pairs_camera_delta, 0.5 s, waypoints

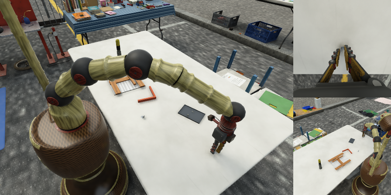R 346 263 852, 1 74 67, 83 -38 41, 16. Base. Camera 814, -1 -74 -68

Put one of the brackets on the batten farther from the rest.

position x=-3 y=+18 z=+13 grip=-4 | base forward=+0 left=+0 turn_left=+0.0
